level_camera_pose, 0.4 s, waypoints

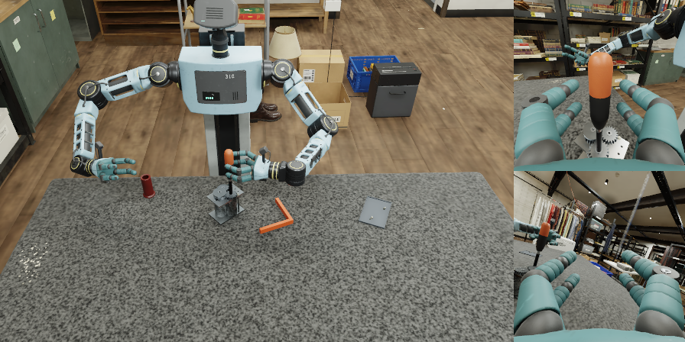R -446 885 1086, 83 -30 -46, -55 -36 -76, 59, tips 19 -38 131, 19 37 131, -19 37 131, -19 -37 130. L -89 900 1131, -97 2 24, 24 0 97, 53, tips 19 34 131, 19 -35 131, -19 -34 131, -19 34 131. Base. Camera 1146, 0 63 77, 100 0 0
R389721522583470454445464424059t500500500i500500500m500500500r500500500 L478725533403502524524500597053t500500500i500500500m500500500r500500500 B500500500

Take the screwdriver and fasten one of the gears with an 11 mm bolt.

L477725533403501523523500597053m500500501r500500501
